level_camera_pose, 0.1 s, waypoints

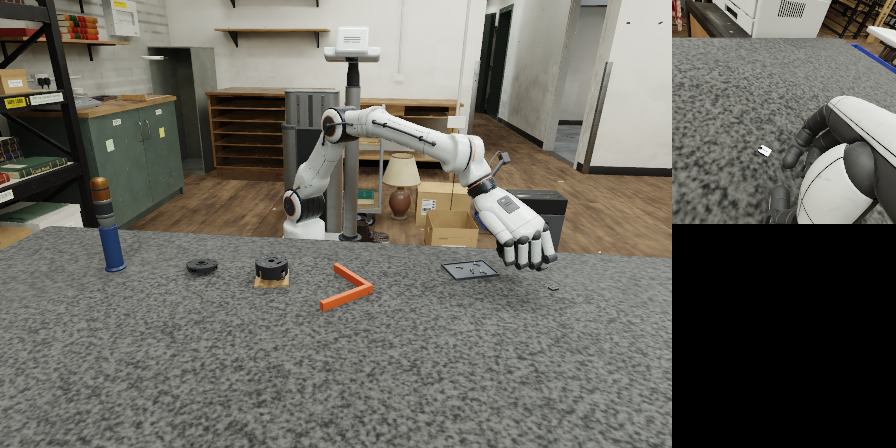R 429 444 880, 25 96 13, 48 -1 -88, 12, tips 25 43 155, 25 90 157, 9 62 105, -14 57 93, -30 56 84. Base. Camera 487, 0 36 93, 100 -1 0
R607611470525596513548499412012t500500500i500500500m500500500r500500500l500500500 B500500500

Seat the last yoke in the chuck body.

R612614465538591514542497409012i500499500r500500499l500500499 B500501500
